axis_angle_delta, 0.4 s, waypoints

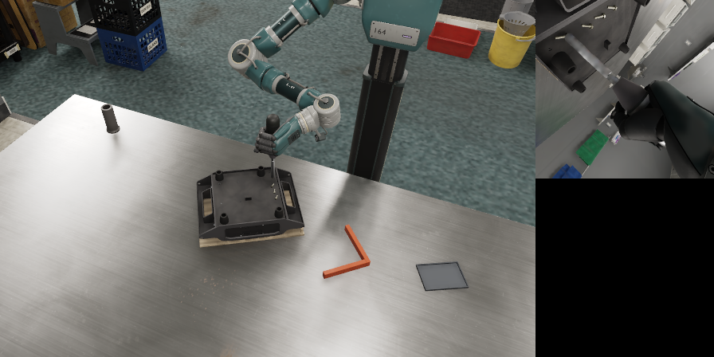R 477 -260 209, 11 -98 -14, 94 15 -29, 0, tips 37 64 103, 19 34 73, 5 33 74, -9 29 71, -21 27 70. Base. Camera 1330 145 1010, -65 -27 -71, -39 92 1

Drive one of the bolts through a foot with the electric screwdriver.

position: 0.1 -0.1 0.7; rotation: -0.94 -0.34 0.00 0.4; thumb: -0.2 1.0 -0.6; index: 0.1 0.8 -2.2; middle: 0.1 0.8 -2.3; ring: -0.2 1.0 -2.5; little: -0.2 1.3 -2.5
base: 0.0 0.0 0.0
